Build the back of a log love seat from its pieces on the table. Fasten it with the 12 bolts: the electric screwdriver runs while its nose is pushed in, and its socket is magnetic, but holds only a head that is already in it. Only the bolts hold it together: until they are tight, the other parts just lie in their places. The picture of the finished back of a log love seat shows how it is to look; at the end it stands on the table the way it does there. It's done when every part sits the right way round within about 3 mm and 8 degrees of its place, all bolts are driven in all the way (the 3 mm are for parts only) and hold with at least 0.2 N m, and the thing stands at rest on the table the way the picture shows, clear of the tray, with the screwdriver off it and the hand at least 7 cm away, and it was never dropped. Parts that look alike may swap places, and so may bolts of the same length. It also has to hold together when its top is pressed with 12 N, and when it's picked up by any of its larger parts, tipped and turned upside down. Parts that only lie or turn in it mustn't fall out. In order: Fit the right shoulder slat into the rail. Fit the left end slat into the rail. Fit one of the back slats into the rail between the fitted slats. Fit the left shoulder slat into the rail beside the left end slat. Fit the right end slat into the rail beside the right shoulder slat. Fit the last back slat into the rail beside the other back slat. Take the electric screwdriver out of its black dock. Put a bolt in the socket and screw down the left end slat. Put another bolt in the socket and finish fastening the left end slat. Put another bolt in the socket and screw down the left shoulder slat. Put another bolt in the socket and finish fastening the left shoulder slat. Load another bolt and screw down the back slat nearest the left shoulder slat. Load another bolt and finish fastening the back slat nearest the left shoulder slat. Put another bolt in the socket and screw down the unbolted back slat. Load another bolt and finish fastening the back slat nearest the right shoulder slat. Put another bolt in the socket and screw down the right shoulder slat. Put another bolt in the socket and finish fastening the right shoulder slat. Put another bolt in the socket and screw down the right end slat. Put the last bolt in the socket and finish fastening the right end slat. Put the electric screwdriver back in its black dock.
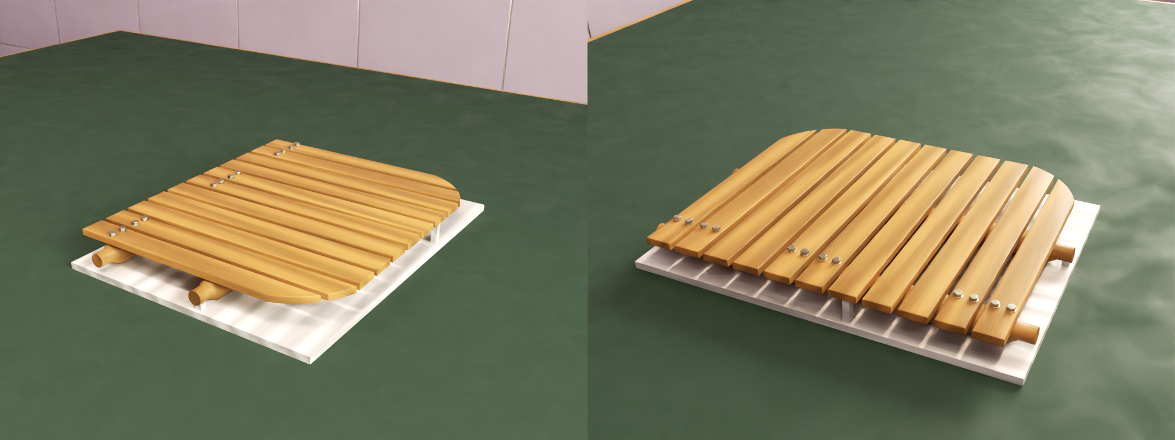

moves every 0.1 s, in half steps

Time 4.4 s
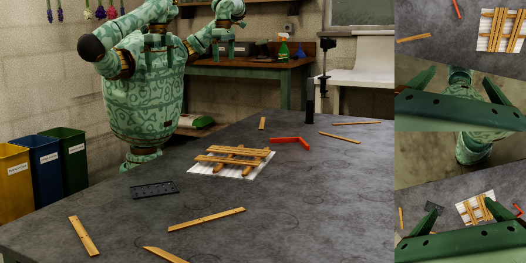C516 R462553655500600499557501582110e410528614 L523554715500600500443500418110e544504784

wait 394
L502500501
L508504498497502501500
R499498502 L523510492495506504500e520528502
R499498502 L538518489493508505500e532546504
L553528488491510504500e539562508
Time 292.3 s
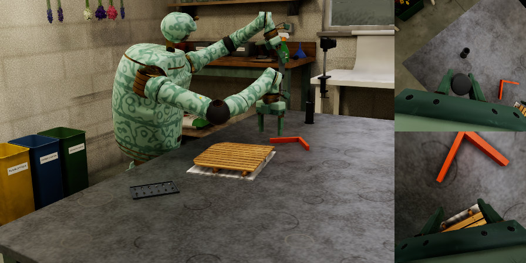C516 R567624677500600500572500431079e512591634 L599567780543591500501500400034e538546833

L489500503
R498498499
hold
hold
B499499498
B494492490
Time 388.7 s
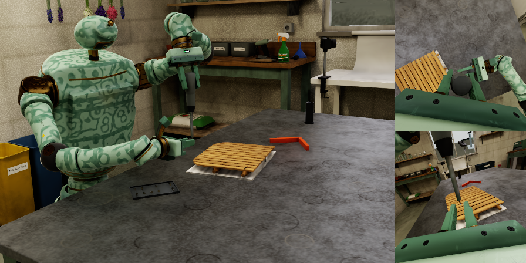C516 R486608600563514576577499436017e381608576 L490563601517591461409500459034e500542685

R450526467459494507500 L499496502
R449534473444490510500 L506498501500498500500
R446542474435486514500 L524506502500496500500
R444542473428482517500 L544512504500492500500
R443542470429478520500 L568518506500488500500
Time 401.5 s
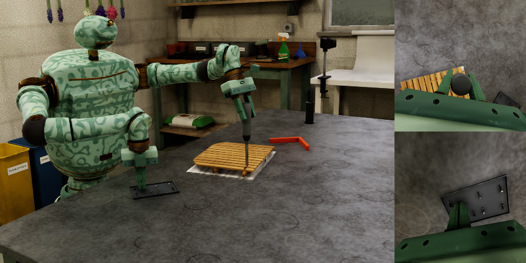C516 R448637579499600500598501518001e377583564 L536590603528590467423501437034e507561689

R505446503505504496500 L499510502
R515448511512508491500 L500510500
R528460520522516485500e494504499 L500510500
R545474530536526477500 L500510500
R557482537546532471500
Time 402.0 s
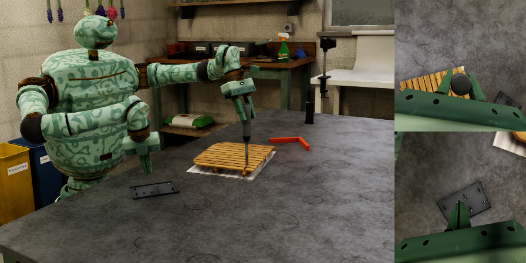C516 R455627583514597519599486502001e376581563 L536591603528590467423501437034e507561689

R565482539554534469500 L501510503
R569480541559536469500
R568478543564534472500 L502510501
R567478540567532476500
R566476537567528478500 L500510500
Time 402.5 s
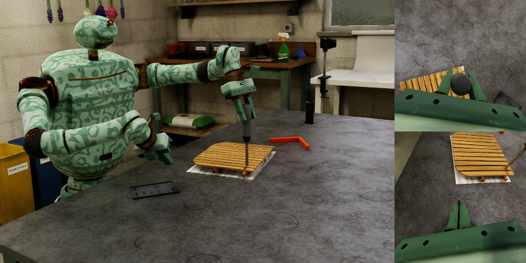C516 R472621594545569557588474461001e375593566 L536591603528590467423501437034e507561689

R564472536569526479500
R563470535572522483500
R559472534571518485500 L502512501
R551476527562512487500
R541482521551508492500
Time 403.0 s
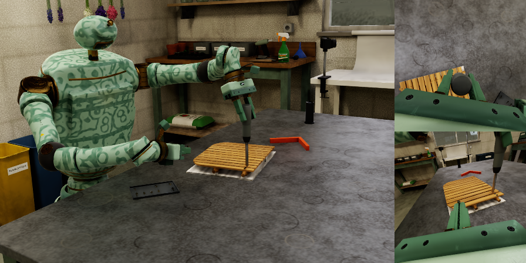C516 R486614601562522576578494438001e381607576 L536591603528590467423501437034e507562689

R526488515533504494500 L500512500
R512494507518502496500
R503498502 L500512500
R502500501 L500514500
hold
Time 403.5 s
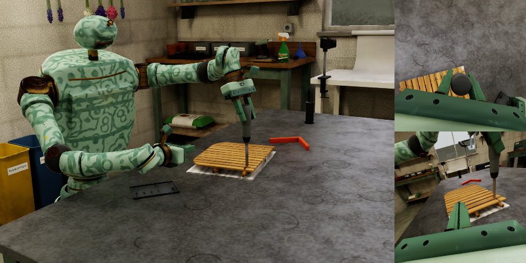C516 R489613603563511577577500436001e384611580 L536592603528590467423501437034e507562689

hold
L503514499501500503500
hold
hold
L500512500
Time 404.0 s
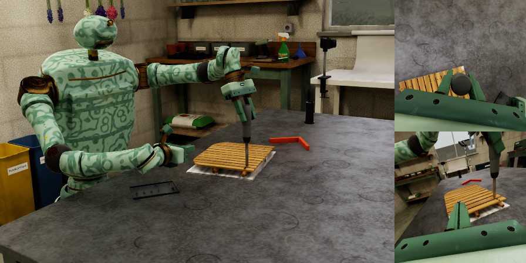C516 R489613603563511577577500437001e384611580 L536592603527590467423500437034e507562689

hold
hold
hold
hold
hold
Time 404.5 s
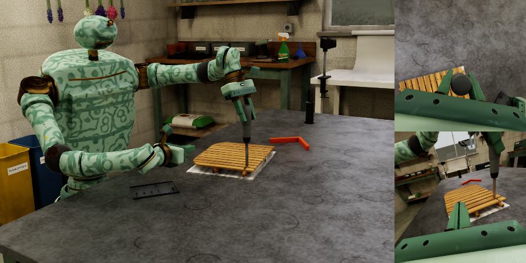C516 R489613603563511577577500437001e384611580 L536592603527590467423500437034e507562689

hold
hold
hold
hold
hold
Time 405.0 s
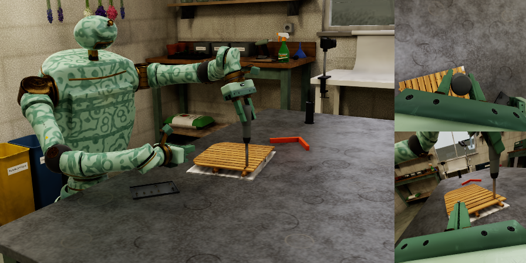C516 R489613603563511577577500437001e384611580 L536592603527590467423500437034e507562689

hold
hold
hold
hold
hold
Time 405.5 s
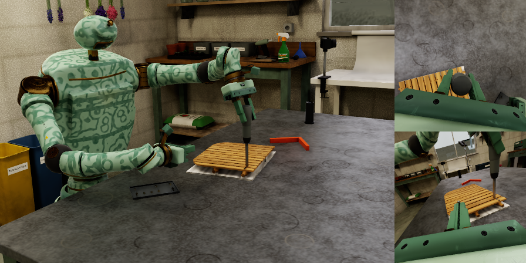C516 R489613603563511577577500437001e384611580 L536592603528590467423500436034e507562689

hold
hold
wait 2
L500506500
L500500500500496500500
L499490502500494500500
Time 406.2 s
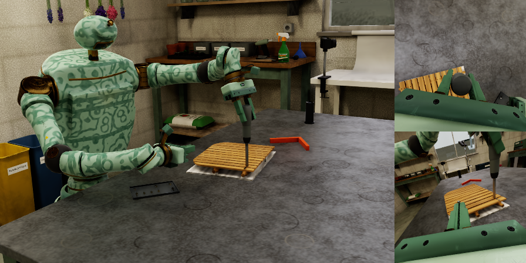C516 R489613603563511577577500437001e384611580 L536592603528590468423500436034e507562689

L497478501
L497474501
hold
L498490503
hold
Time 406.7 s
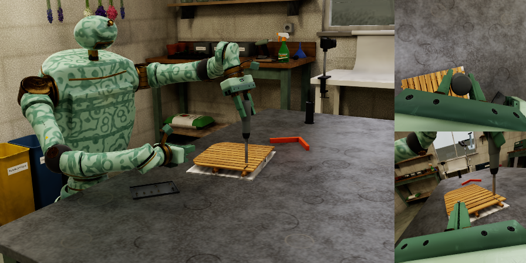C516 R489613603563511577577500436001e384611580 L536588603528591468424500435034e506560688

hold
L497496501
L497492501
L497482501
L491468500
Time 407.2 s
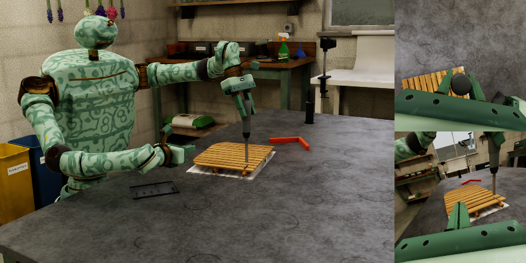C516 R489614603563511577577500437001e384611580 L536587603528591468424500434034e506559688

L479452500500504500500
L463444500500508500500
L447444500500512500500
L430448497500516500500
L420452496502520501500
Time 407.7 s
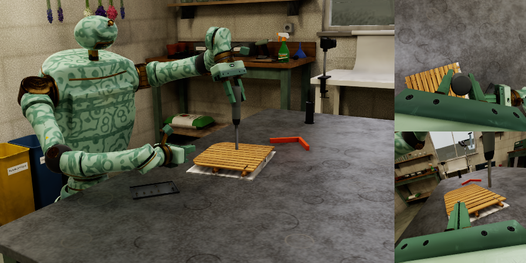C516 R489614603563511577577500437001e384611580 L526575602525591466419500441034e505552688

L409452494502520501500
L397454492500520500500
L388460491499520502500
L387468493500518500500
L402478495500512500500
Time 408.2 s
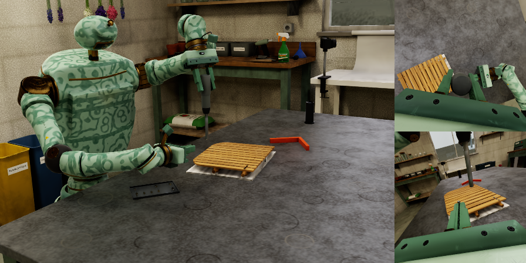C516 R489614603563511577577500437001e384611580 L500565601519591462410500455034e502545686

L428486498500508500500
L459492500
L483496502
hold
hold
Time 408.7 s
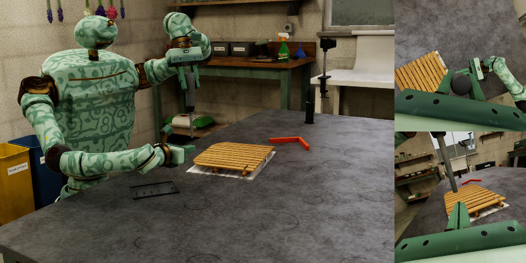C516 R489614603563511577577500437001e384611580 L490563600518591462409500459034e500542684

hold
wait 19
R499496502
R498488503
R498480503
R498480503
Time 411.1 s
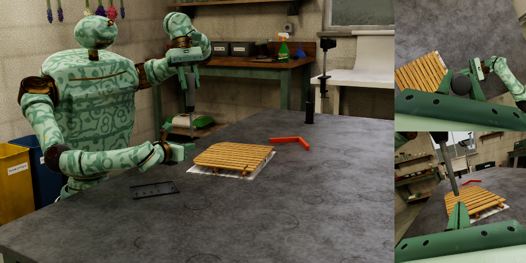C516 R489612603563512577577500436001e384610579 L490563600518591462409500459034e500542684

R499482502
R499486502
R499486502
R499488502
R499490502
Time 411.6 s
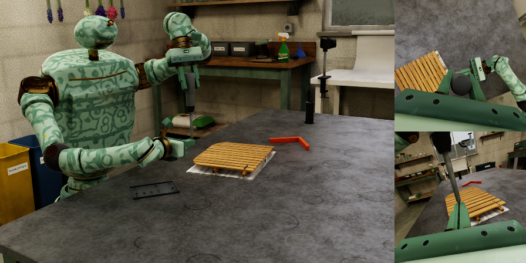C516 R489608603563512577577500436001e384609578 L490563600518591462409500459034e500542684

R499490502
R497488501
R498484499
R500482500
R499482502
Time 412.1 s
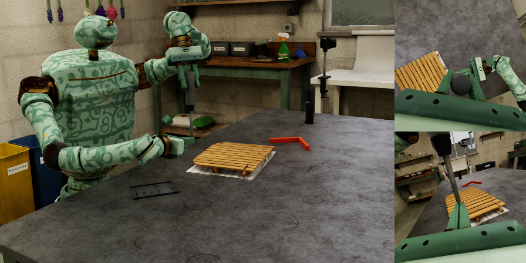C516 R489606603563512577577500436001e384608578 L490562600518591462409500458034e500542685

R499484502
hold
hold
R499496502
R499504502
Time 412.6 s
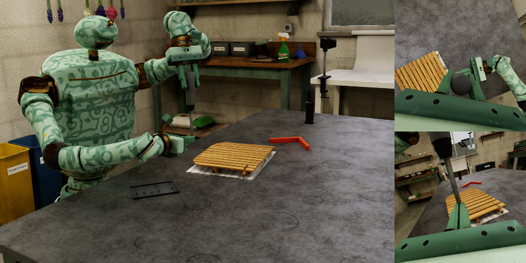C516 R489606603563512577577500436002e384607577 L490562600518591462409500458034e500541685

R499504502
R499502502
R499500502
hold
hold
hold
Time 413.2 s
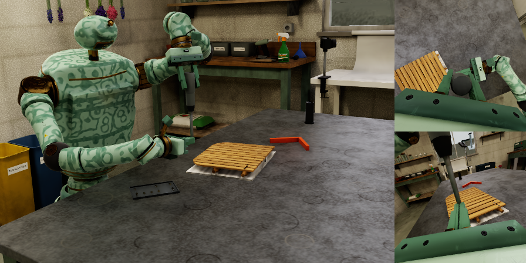C516 R489607603563512577577500437000e384608578 L490563600518591462409500459034e500542684

hold
hold
hold
hold
hold
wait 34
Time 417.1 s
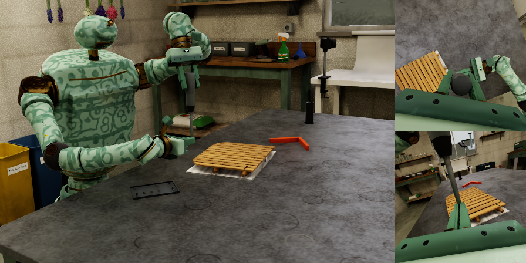C516 R489607603563512577577500437001e384608578 L490563600518591462409500459034e500542684

R499498502501500498514
R499498502501500498512
hold
R497500501
hold
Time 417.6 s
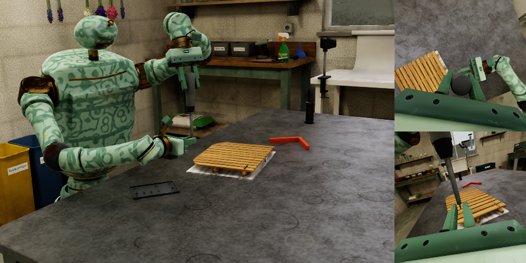C516 R489607603563511577577500437013e384608578 L490563600518591462409500459034e500542684

R495500497
R490500490497500501500
R479506477489500503503
R469514462477498503497
R472526461459494504500 L499498502
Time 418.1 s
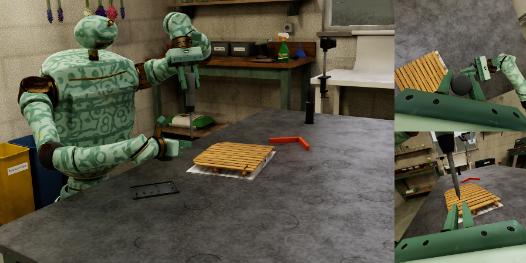C516 R484609597562520575578494437010e381607575 L490563600518591462409500459034e500542684

R479534465444490505500 L505498503
R483538470433486508500 L523502504500496500500
R482540467427482511500 L542508508500494500500
R483540465425476515500 L568518511500490500500
R481540464428472517503 L588522515500486500500
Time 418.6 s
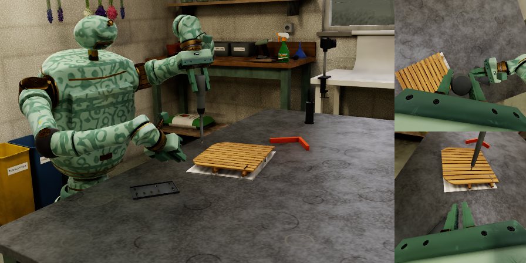C516 R480619588547567557588470463010e383594570 L501566601520591463411500454034e502545686

R481540464431468521500 L601524516500484500500
R480538463433466522495 L604524515500482500500
R479534465435462525500 L604532515498482499500
R479534465440460528500 L601540516498484499500
R482530467447462529500 L593550514500486500500
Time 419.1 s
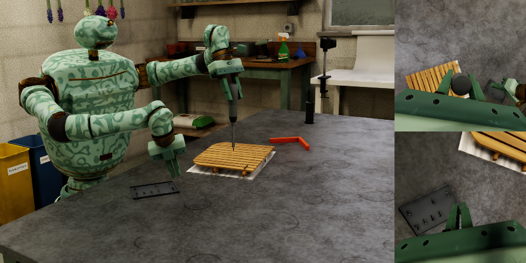C516 R475629579515597519598483509006e393583572 L528576605524591466419500441034e506552690

R484524472455466527500 L577556509500488500500
R488516481469476522500 L550546505499490497500
R491510488480484514500 L526528503
R494504494489492507500 L509510500
hold
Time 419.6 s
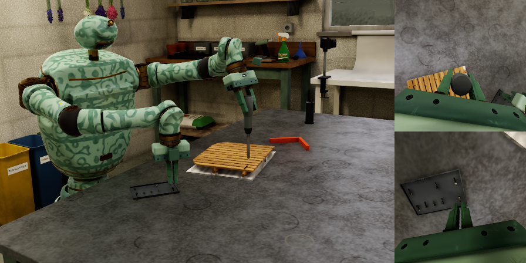C516 R473633575500600500596500528006e400579576 L538585605527591467423500437034e507558690

L497496501500500500500
hold
hold
hold
hold
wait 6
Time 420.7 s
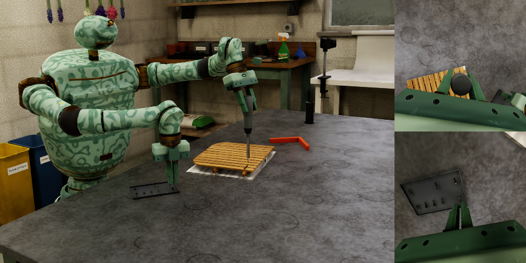C516 R473633575500600500596500527006e400579577 L538585605527591467423500437034e507558690

hold
hold
hold
hold
hold
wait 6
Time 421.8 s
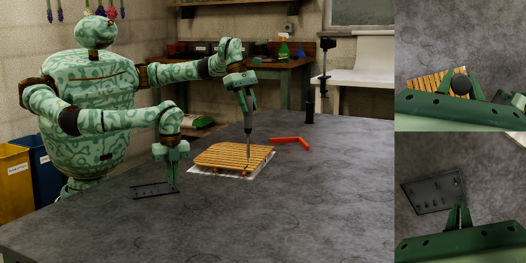C516 R473633575500600500596500527006e400579577 L538585605527591467423500437034e507558690

hold
hold
hold
hold
hold
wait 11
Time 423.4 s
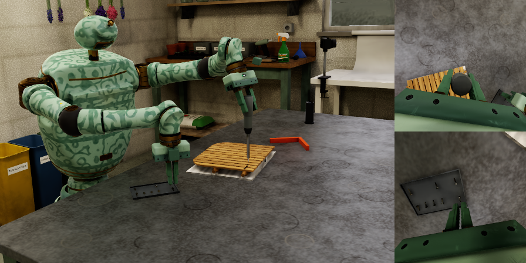C516 R473633575500600500596500527006e400579577 L538585605527591467423500437034e507558690

hold
hold
hold
hold
hold
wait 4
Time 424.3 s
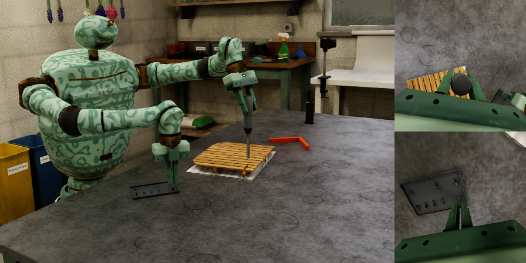C516 R473633575500600500596500527006e400579577 L538585605527591467423500437034e507558690

hold
hold
hold
hold
hold
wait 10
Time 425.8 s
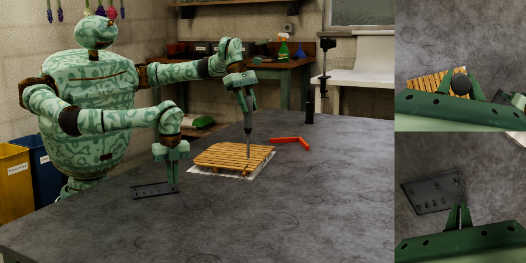C516 R473633575500600500596500527006e400579577 L538585605527591467423500437034e507558690

hold
hold
hold
hold
hold
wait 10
